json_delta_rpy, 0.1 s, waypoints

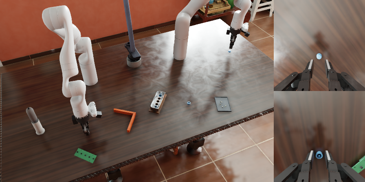R 471 -447 31, 0 0 -100, 99 -11 0, 30. L 159 685 66, 0 -1 -100, 76 -65 1, 30. Camera 1359 -447 1132, -68 23 -70, 36 93 -4

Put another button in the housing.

{"right": {"position": {"x": -0.1, "y": -0.3, "z": 0.1}}, "left": {"position": {"x": 0.5, "y": 0.1, "z": -5.5}, "rotation": {"roll": 0.2, "pitch": 0.0, "yaw": 0.1}}}
